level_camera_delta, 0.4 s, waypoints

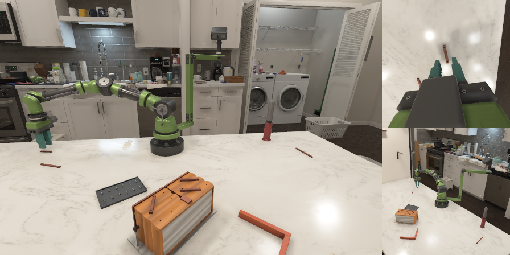R -705 373 821, 0 100 0, 5 0 100, 29. Camera 417, 0 33 94, 100 0 0

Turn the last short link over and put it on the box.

R499511500500500501500
